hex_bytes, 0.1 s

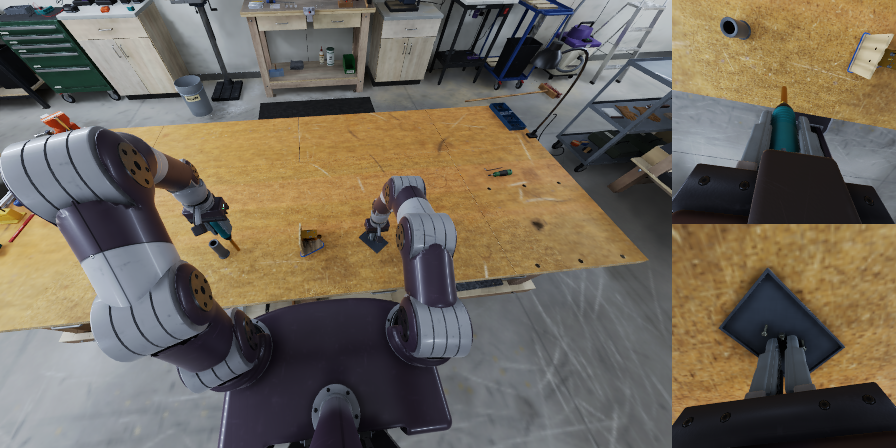R 173 896 508, 0 100 1, -99 0 -14, 10. L -348 584 356, 0 100 0, 99 0 12, 30. Base. Camera 911, 0 84 54, 100 0 0

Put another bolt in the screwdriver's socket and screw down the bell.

800800800800800800ECE800800800800800800FFF800800800
